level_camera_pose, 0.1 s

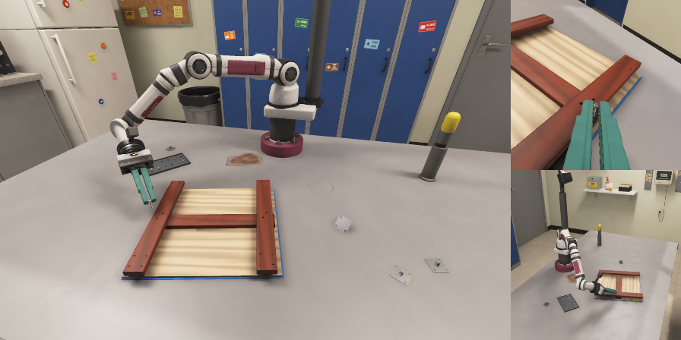R -275 366 471, 46 48 -74, -83 -5 -55, 6. Camera 434, -1 52 85, 100 2 0
R431592368546548426417495445006

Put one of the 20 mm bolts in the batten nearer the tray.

R431593367546547425417494445000
